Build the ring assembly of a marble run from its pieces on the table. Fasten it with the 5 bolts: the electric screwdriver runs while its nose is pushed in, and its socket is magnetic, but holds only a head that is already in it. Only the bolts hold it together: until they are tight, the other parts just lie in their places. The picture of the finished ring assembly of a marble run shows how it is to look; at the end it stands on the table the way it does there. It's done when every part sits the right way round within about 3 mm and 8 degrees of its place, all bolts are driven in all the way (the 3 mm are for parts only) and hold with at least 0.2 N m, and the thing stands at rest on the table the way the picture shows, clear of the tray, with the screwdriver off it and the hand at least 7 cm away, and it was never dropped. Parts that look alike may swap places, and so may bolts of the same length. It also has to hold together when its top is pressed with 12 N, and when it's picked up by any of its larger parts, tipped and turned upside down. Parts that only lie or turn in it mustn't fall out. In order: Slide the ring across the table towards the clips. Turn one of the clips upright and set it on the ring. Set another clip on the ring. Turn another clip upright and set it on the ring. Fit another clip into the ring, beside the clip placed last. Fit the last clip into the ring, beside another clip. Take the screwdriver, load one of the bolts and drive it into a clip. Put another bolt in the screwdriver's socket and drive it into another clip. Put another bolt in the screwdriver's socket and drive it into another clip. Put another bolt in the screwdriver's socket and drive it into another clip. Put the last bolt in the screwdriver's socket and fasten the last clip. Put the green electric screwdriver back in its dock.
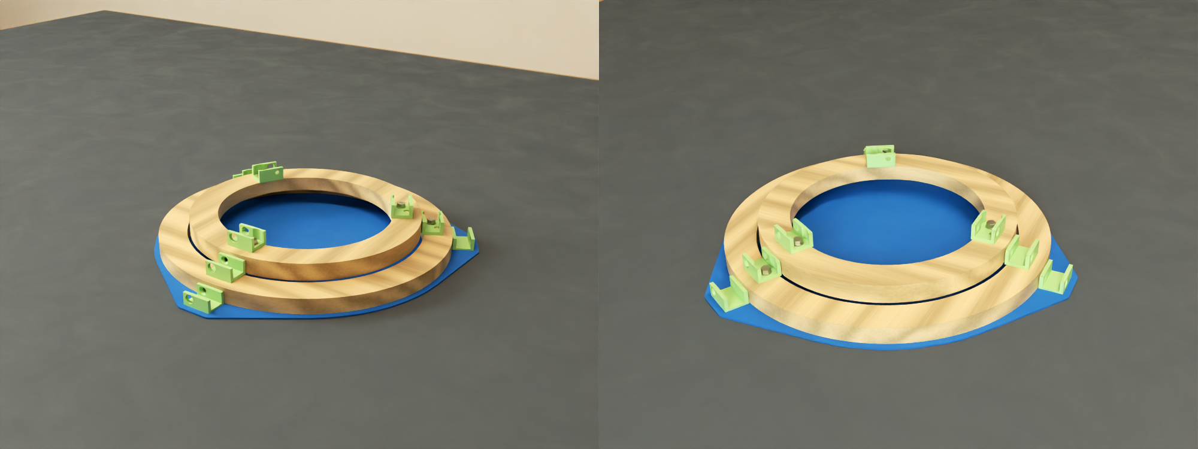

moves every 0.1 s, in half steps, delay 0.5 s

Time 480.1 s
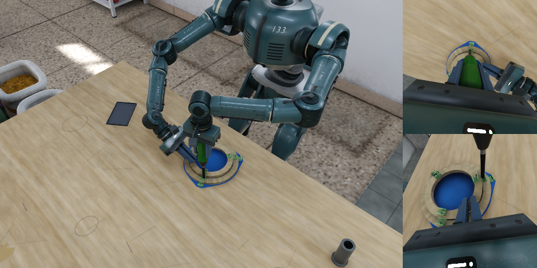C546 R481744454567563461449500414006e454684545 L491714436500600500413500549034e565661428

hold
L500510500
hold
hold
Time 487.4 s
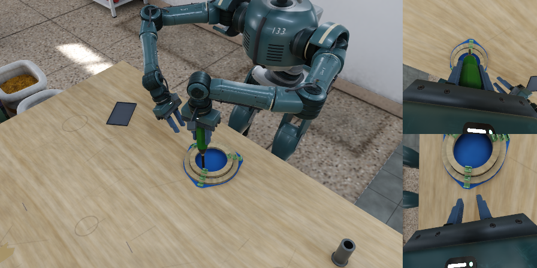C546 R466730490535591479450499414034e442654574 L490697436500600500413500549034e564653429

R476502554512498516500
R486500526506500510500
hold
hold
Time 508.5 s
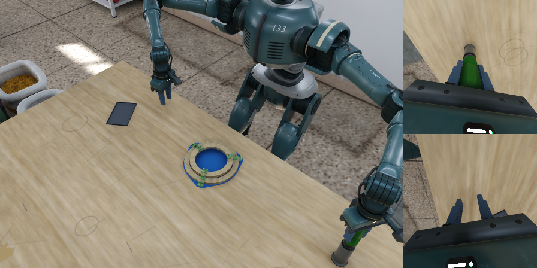C546 R452727521500600499450500414034e443646591 L592716360500600499404500473034e629660425

hold
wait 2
L500496500
L500490500
L500476500
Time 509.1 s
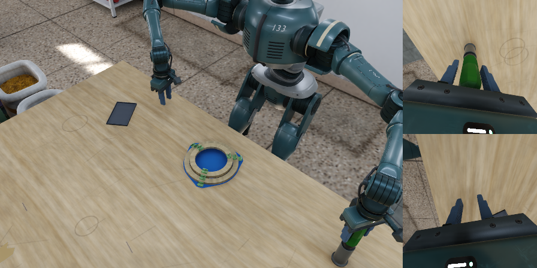C546 R452727521500600499450499414034e443646591 L592716361500600500404500473058e629660425

L501458499
L500444500
L500434500
L499434511
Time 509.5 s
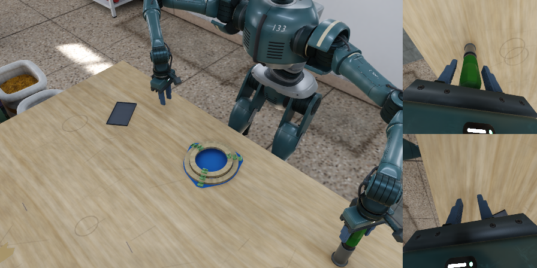C546 R452727521500600499450500414034e443646591 L592715361500600500404500473058e629659425

L501440528
L504450550
L506460570
L506474570
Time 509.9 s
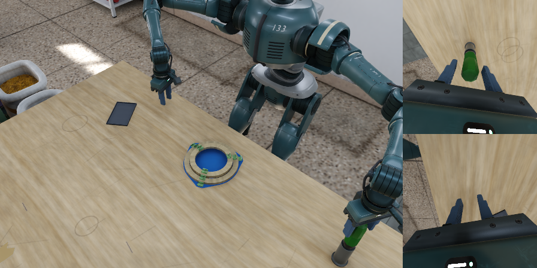C546 R452727521500600499450500414034e443646591 L592704361500600500404500473058e629657425

L505484554
L501492531
L501496513
hold
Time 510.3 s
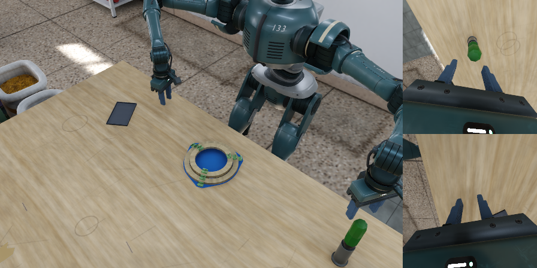C546 R452727521500600499450500414034e443646591 L592693370500600500404500473058e636655428

L500500500500500500500
hold
hold
hold
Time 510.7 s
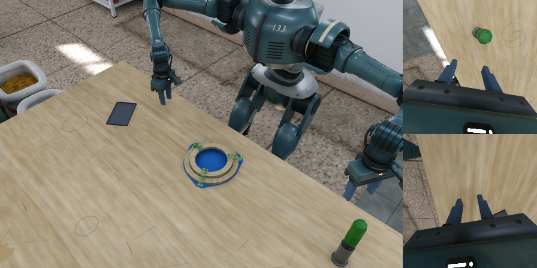C546 R452727521500600499450500414034e443646591 L593691378500600500404500473058e642655431

hold
hold
hold
hold
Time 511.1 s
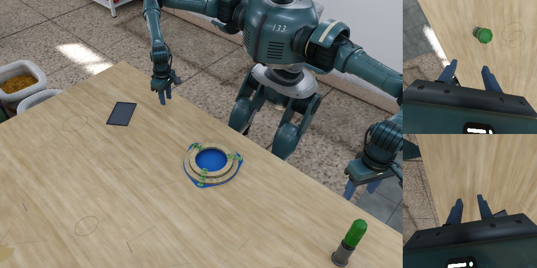C546 R452727521500600499450500414034e443646591 L593691378500600500404500473058e642655431

hold
hold
hold
hold
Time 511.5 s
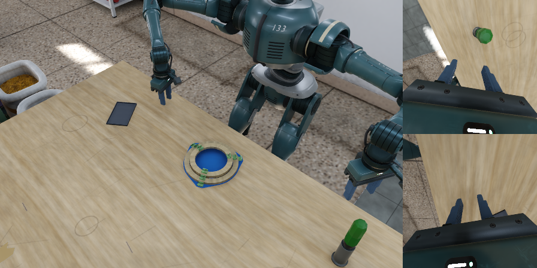C546 R452727521500600499450500414034e443646591 L593691378500600500404500473058e642655431

hold
hold
hold
hold
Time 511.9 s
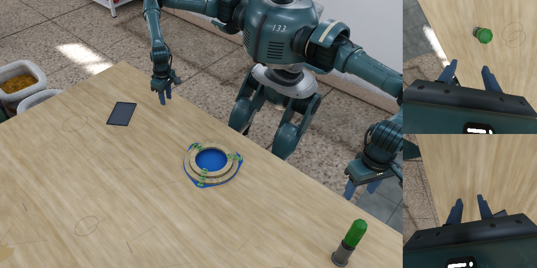C546 R452727521500600499450500414034e443646591 L593691378500600500404500473058e642655431

done
